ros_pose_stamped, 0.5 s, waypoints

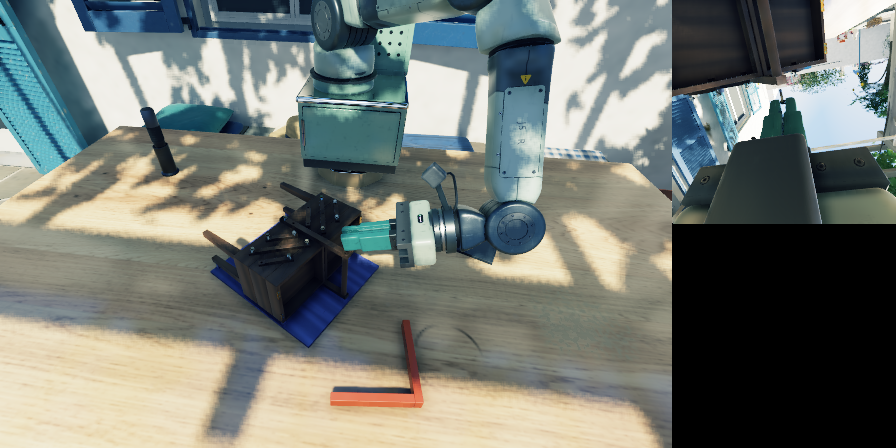R 459 39 158, 1 -97 -25, 100 1 0, 6. Camera 816 61 502, -74 -9 -66, -14 99 1
pose: {position: {x: 0.4588, y: 0.0387, z: 0.1583}, orientation: {x: 0.559, y: 0.561, z: -0.430, w: 0.434}}
gripper: {position: 0.0061}

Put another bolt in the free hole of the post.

pose: {position: {x: 0.4583, y: 0.0378, z: 0.1527}, orientation: {x: 0.559, y: 0.562, z: -0.430, w: 0.434}}
gripper: {position: 0.0001}
